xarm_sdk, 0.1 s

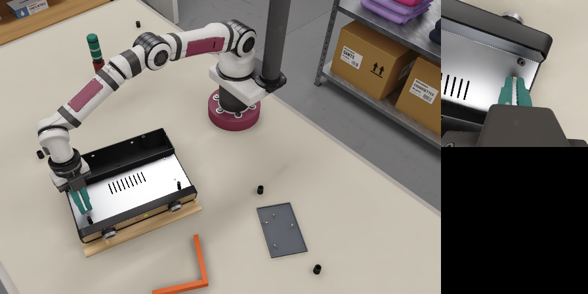R 565 56 76, 4 15 -99, 100 -3 3, 6. Camera 692 695 970, -44 -48 -76, -75 66 1
arm.set_servo_cartesian([565.0, 56.4, 76.3, 178.2, -8.9, 88.3])
arm.set_gripper_position(64)

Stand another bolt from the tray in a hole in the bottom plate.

arm.set_servo_cartesian([565.7, 57.2, 75.3, 178.4, -8.7, 88.2])
arm.set_gripper_position(0)
